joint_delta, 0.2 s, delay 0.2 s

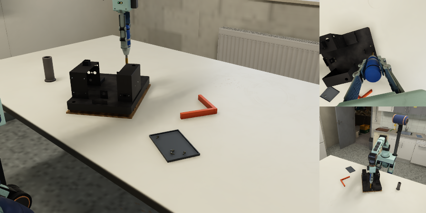R joints -4 47 1 60 -1 73 -118, 660 46 185, 0 0 -100, 84 54 0, 36. Torso joints 300. Base. Camera -203 -953 514, 66 62 -42, 69 -73 0

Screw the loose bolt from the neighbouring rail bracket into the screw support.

R497499494503504497497465 T503 B500500500
